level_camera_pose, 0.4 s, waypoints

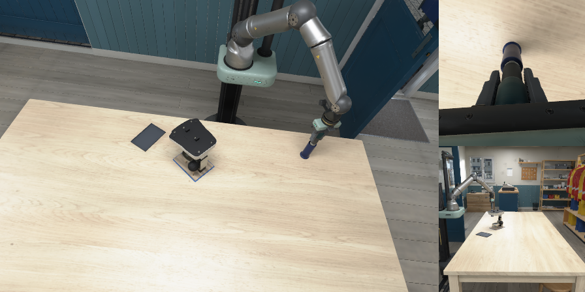R 533 880 687, -1 100 1, 96 0 27, 34. Base. Camera 1788, 8 82 57, 100 -9 0
R633720422499600501596500527034 B500500500

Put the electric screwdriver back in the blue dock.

R634720422500600500596500527058
